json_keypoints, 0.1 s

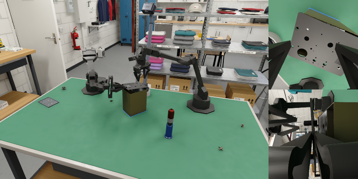R 336 -66 980, -50 86 -11, 11 -6 -99, 2. L 257 36 1024, -5 -8 -100, 92 -38 -1, 66. Camera 1341 318 1507, -85 -26 -45, -29 96 0
{"right": {"points": [395.7, -168.9, 992.5, 334.6, -65.0, 990.6, 337.1, -66.2, 968.9]}, "left": {"points": [262.4, 46.1, 1143.7, 296.6, 19.6, 1023.8, 217.4, 52.2, 1024.6]}}

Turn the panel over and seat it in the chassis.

{"right": {"points": [396.7, -168.2, 991.1, 335.8, -64.3, 988.2, 338.0, -65.5, 968.3]}, "left": {"points": [262.3, 45.8, 1143.7, 296.5, 19.5, 1023.8, 217.5, 52.0, 1024.6]}}
